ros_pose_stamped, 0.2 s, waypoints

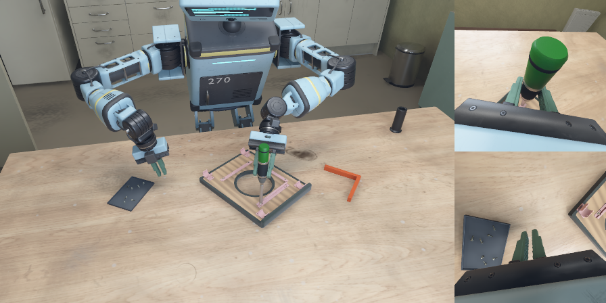R 493 -322 68, 0 24 -97, 4 97 24, 9. L 680 -17 168, 75 -35 -56, -43 -90 0, 31. Base. Camera 1480 -264 876, -79 14 -60, 18 98 -1
right_pose: {position: {x: 0.4930, y: -0.3218, z: 0.0676}, orientation: {x: -0.020, y: -0.993, z: -0.120, w: 0.002}}
right_gripper: {position: 0.0092}
left_pose: {position: {x: 0.6805, y: -0.0167, z: 0.1684}, orientation: {x: 0.863, y: -0.195, z: 0.456, w: 0.101}}
left_gripper: {position: 0.0309}
base: {forward: 0.0000, left: 0.0000, turn_left: 0.000}

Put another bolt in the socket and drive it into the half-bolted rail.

right_pose: {position: {x: 0.4925, y: -0.3540, z: 0.0632}, orientation: {x: 0.125, y: -0.990, z: -0.070, w: -0.006}}
right_gripper: {position: 0.0096}
left_pose: {position: {x: 0.6802, y: -0.0166, z: 0.1695}, orientation: {x: 0.862, y: -0.195, z: 0.456, w: 0.102}}
left_gripper: {position: 0.0000}
base: {forward: 0.0000, left: 0.0002, turn_left: 0.000}
